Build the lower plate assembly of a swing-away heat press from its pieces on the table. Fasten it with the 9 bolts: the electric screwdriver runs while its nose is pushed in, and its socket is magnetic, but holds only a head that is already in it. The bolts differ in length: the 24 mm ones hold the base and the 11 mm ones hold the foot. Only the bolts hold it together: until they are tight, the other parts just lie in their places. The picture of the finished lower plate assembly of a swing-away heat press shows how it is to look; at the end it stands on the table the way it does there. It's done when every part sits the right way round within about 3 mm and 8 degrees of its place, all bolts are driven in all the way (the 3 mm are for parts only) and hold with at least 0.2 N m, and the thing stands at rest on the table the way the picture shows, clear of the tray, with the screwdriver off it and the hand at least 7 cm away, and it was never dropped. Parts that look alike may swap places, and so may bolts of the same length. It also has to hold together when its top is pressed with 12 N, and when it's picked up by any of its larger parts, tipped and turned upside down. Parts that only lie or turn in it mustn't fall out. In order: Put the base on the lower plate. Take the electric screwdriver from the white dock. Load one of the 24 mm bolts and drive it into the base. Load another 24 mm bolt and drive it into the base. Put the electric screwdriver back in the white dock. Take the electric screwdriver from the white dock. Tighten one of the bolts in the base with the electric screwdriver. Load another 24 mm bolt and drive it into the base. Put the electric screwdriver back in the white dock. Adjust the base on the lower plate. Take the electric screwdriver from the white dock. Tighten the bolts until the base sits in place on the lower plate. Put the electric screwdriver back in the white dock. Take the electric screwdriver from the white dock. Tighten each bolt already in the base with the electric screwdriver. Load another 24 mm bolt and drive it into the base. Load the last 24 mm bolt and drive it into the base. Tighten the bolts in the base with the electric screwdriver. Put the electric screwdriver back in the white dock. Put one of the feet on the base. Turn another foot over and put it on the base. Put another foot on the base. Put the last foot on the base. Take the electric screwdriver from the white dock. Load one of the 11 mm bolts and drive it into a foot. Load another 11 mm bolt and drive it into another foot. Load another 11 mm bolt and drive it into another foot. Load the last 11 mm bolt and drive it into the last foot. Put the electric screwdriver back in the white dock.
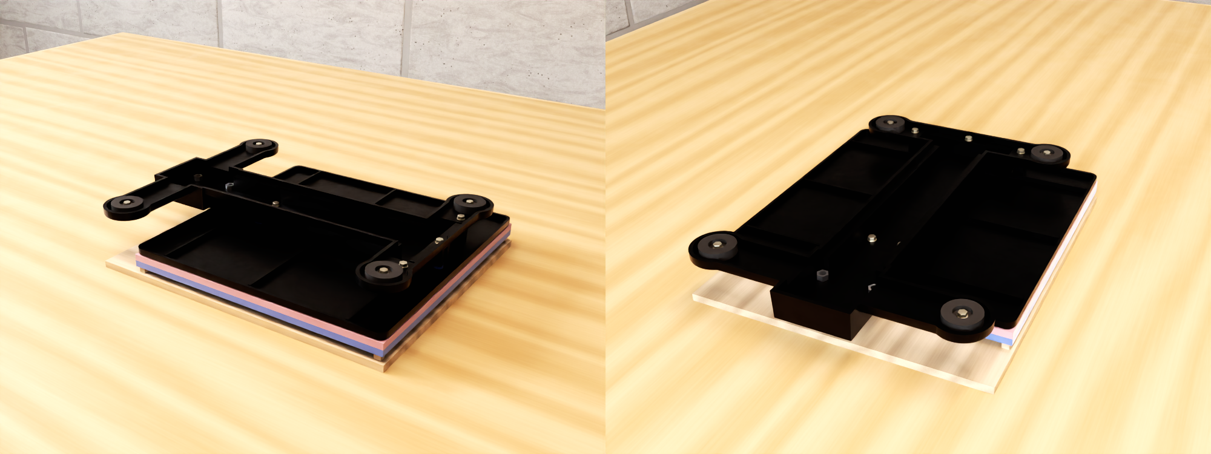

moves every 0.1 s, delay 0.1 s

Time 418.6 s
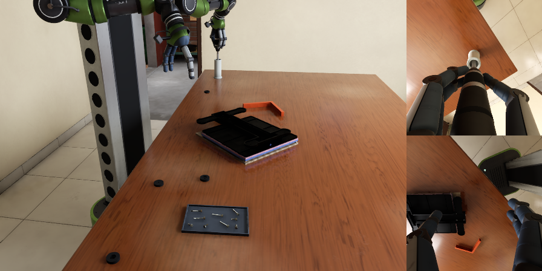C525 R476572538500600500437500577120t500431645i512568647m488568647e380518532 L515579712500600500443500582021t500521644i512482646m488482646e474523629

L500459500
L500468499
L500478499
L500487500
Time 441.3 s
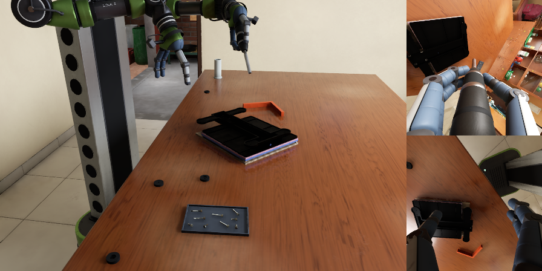C525 R471572515500600499428500569120t500431645i512568647m488568647e377518494 L529551537516567427530427439020t500520644i512483646m488483646e432519611

B514436537
B514433539
B515431540
B516430541
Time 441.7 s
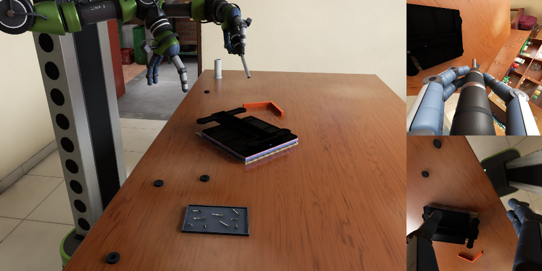C525 R469572495500600500420500561120t500431645i512568647m488568647e378518463 L525551522524567429537427443020t500520644i512483646m488483646e419519585

L500499500 B516430541
B516430541
B515430541
B515431540
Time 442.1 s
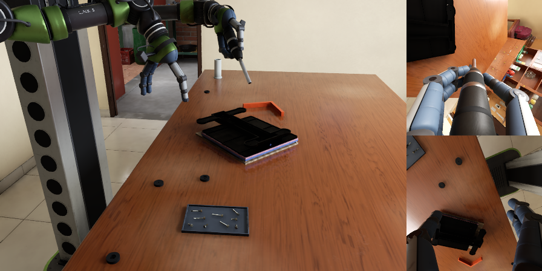C525 R470572472500600500414500550120t500431645i512568647m488568647e384518430 L522551506532567433543427447020t500520644i512483646m488483646e410519556

B515434539
B514437537
B513440535
B512444533
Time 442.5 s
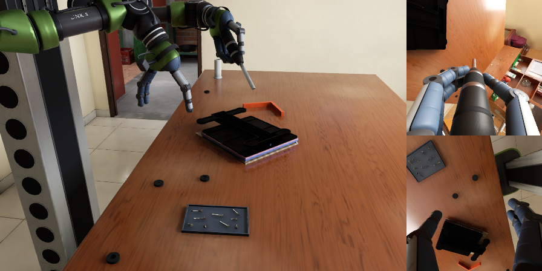C525 R473572451500600500409500540120t500431645i512568647m488568647e392518401 L521551491539567437549427453020t500520644i512483646m488483646e404519529

B511449530
B509454527
B508460523
B507466520
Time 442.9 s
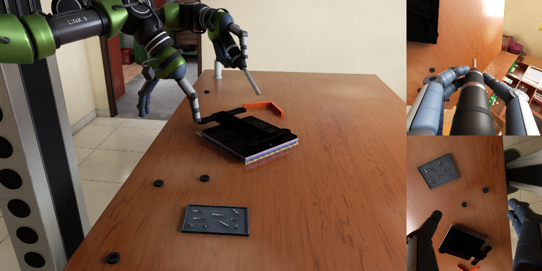C525 R477572438500600500406500533120t500431645i512568647m488568647e398518384 L521551481544567440552427456020t500520644i512483646m488483646e402519513

B506472516
B504479512
B502486508
B501493504
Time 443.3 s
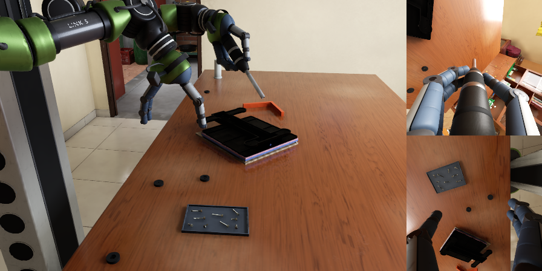C525 R480573428500600500404500528120t500431645i512568647m488568647e404518370 L522551473547567443555427459020t500520644i512483646m488483646e401519499

hold
hold
hold
hold
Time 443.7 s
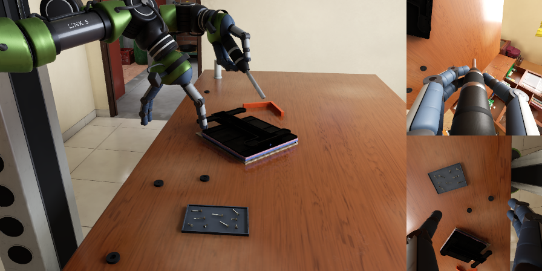C525 R480572428500600500404500528120t500431645i512568647m488568647e404518370 L522551474547567443555427460020t500520644i512483646m488483646e401519498

hold
hold
hold
hold
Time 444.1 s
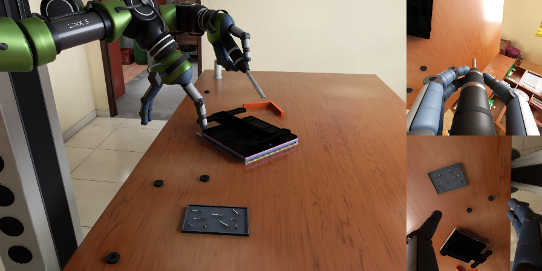C525 R480572428500600500404500528120t500431645i512568647m488568647e404518370 L522551473547567443555427460020t500520644i512483646m488483646e401519498

hold
hold
hold
hold
